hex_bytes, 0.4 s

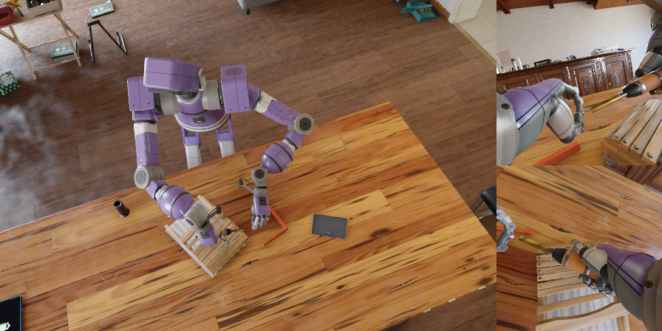R -250 1528 650, 3 82 56, 15 55 -82, 0, tips 66 96 78, 21 32 75, 5 28 62, -11 27 53. L -81 1530 657, -25 75 -61, -34 53 78, 0, tips 18 -41 106, 24 -52 107, 7 -45 63, -10 -43 56. Base. Camera 2397, -6 84 53, 100 7 0

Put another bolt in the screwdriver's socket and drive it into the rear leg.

800800800800800800FFF8008008008008008008008008008008008008107FD80E800800800FFF8008008008008008008008007F18008007F2800800800
